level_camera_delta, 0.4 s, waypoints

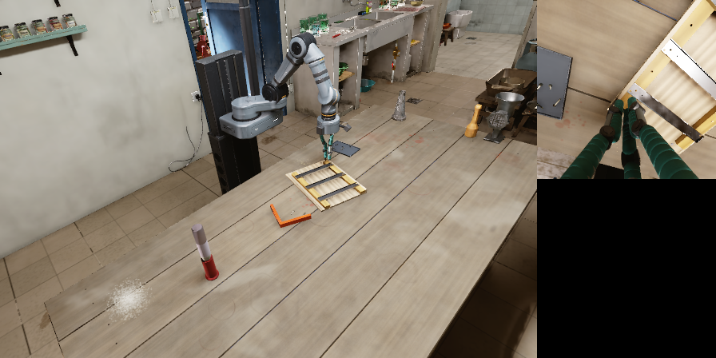R 205 837 1320, 0 100 -1, 28 -1 -96, 10. Base. Camera 1657, -6 58 81, 99 10 0

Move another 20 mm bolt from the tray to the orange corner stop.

R582501638500508500499
